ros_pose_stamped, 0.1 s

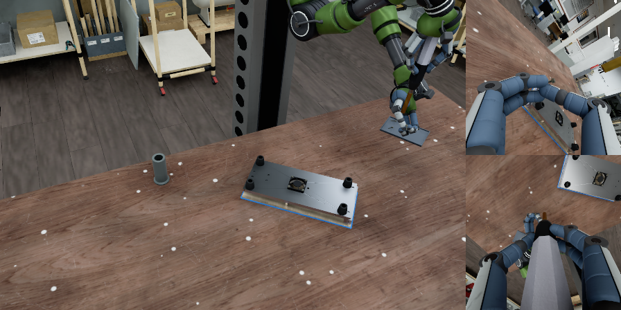R 622 -136 1160, -1 0 -100, -61 -79 1, 19, tips 0 -18 145, 12 17 146, -12 20 146. L 626 -107 946, 65 -73 -21, -40 -56 73, 0, tips 0 3 128, 12 -3 130, -12 -4 130. Base. Camera 1071 -1044 1683, -59 44 -68, 59 81 2
right_pose: {position: {x: 0.6220, y: -0.1361, z: 1.1600}, orientation: {x: 0.947, y: -0.322, z: -0.004, w: 0.003}}
right_gripper: {position: 0.0190}
right_thumb: {thumb_x: 0.0000, thumb_y: -0.0176, thumb_z: 0.1449}
right_index: {index_x: 0.0115, index_y: 0.0171, index_z: 0.1457}
right_middle: {middle_x: -0.0115, middle_y: 0.0198, middle_z: 0.1457}
left_pose: {position: {x: 0.6261, y: -0.1069, z: 0.9464}, orientation: {x: 0.778, y: -0.003, z: 0.420, w: 0.468}}
left_gripper: {position: 0.0000}
left_thumb: {thumb_x: 0.0000, thumb_y: 0.0032, thumb_z: 0.1276}
left_index: {index_x: 0.0115, index_y: -0.0029, index_z: 0.1296}
left_middle: {middle_x: -0.0115, middle_y: -0.0041, middle_z: 0.1303}
base: {forward: 0.0000, left: 0.0000, turn_left: 0.000}

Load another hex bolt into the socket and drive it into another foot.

right_pose: {position: {x: 0.6329, y: -0.1096, z: 1.1681}, orientation: {x: 0.960, y: -0.281, z: -0.003, w: -0.001}}
right_gripper: {position: 0.0044}
right_thumb: {thumb_x: 0.0000, thumb_y: 0.0103, thumb_z: 0.1314}
right_index: {index_x: 0.0115, index_y: -0.0067, index_z: 0.1347}
right_middle: {middle_x: -0.0115, middle_y: -0.0049, middle_z: 0.1347}
left_pose: {position: {x: 0.6294, y: -0.1149, z: 0.9522}, orientation: {x: 0.775, y: 0.057, z: 0.373, w: 0.507}}
left_thumb: {thumb_x: 0.0000, thumb_y: 0.0024, thumb_z: 0.1272}
left_index: {index_x: 0.0115, index_y: -0.0022, index_z: 0.1288}
left_middle: {middle_x: -0.0115, middle_y: -0.0014, middle_z: 0.1289}
base: {forward: 0.0000, left: 0.0002, turn_left: 0.000}
